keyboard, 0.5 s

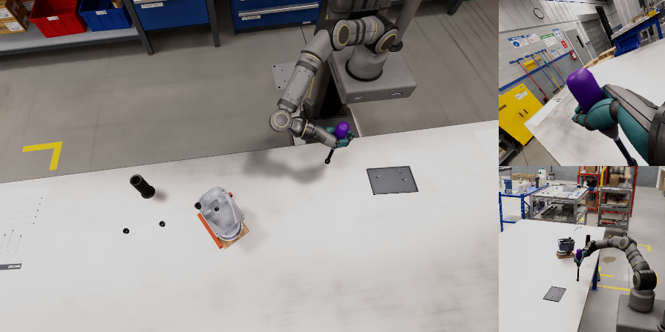R 277 716 477, 89 24 38, 39 4 -92, 0, tips 13 38 103, 18 51 104, 4 42 104. Base. Camera 870, -4 89 46, 100 4 0

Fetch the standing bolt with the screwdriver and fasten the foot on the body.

> f3
